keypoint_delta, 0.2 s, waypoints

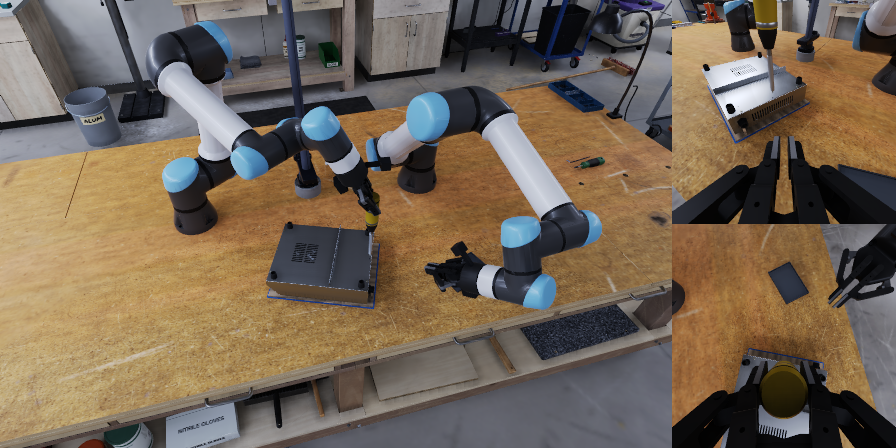R 85 710 827, 47 88 3, 5 1 -100, 36. L 246 843 710, -63 46 63, 70 -1 71, 8. Camera 999, -1 69 73, 100 2 0

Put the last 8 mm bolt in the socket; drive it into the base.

R500503500500501491499501510 L501492500506509498500508492
